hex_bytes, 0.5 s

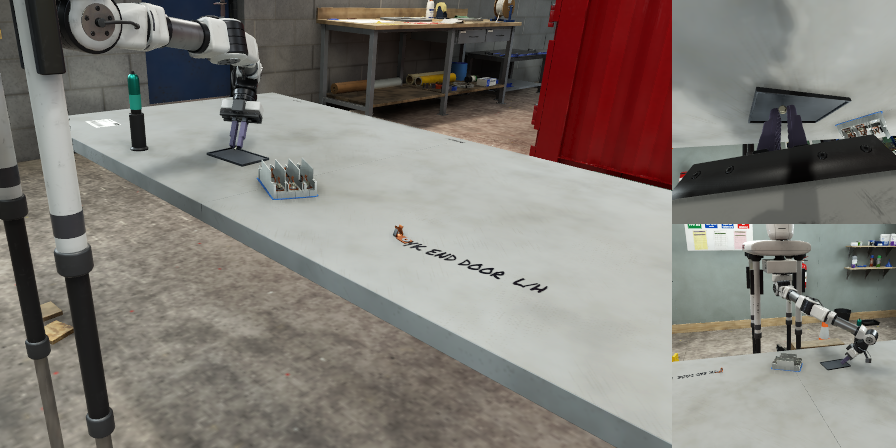R -260 423 1588, -9 80 -59, 99 -1 -16, 11. Base. Camera 1210, 2 38 92, 100 -4 0

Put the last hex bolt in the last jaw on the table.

47CA4771081D94D801FF3800800800
